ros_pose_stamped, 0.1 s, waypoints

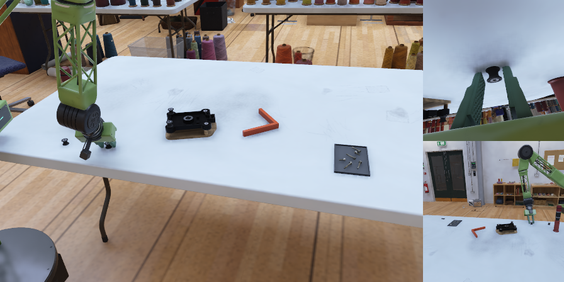R 561 75 7, 3 61 -79, -100 6 0, 30. Base. Camera 946 -993 653, -3 85 -52, 100 0 -7
pose: {position: {x: 0.5608, y: 0.0754, z: 0.0065}, orientation: {x: -0.650, y: 0.687, z: 0.223, w: 0.235}}
gripper: {position: 0.0298}
base: {forward: 0.0000, left: 0.0000, turn_left: 0.000}

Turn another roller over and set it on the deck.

pose: {position: {x: 0.5607, y: 0.0753, z: 0.0069}, orientation: {x: -0.647, y: 0.689, z: 0.224, w: 0.237}}
gripper: {position: 0.0128}
base: {forward: -0.0001, left: 0.0002, turn_left: 0.000}
